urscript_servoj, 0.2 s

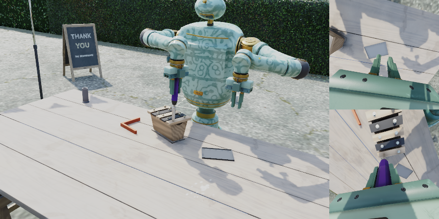R joints 105 0 -94 67 134 -109 34, 516 42 274, 0 -1 -100, -93 37 0, 28. L joints 79 65 -66 118 129 -124 94, 418 311 239, 0 0 -100, 1 100 0, 20. Torso joints 323. Base. Camera 1628 649 692, -80 -47 -38, -52 85 4
servoj([1.8381, -0.0080, -1.6420, 1.1652, 2.3331, -1.9014, 0.5892]) # right
rq_move(190) # right
servoj([1.3734, 1.1382, -1.1589, 2.0674, 2.2561, -2.1599, 1.6362]) # left
rq_move(210) # left
set_torso([0.323])
set_base([0.000, 0.000, 0.0000])

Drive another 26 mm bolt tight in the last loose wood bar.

servoj([1.7964, -0.0016, -1.5734, 1.1750, 2.2928, -1.9567, 0.6279]) # right
rq_move(255) # right
servoj([1.3799, 1.1395, -1.1590, 2.0690, 2.2635, -2.1647, 1.6402]) # left
rq_move(208) # left
set_torso([0.321])
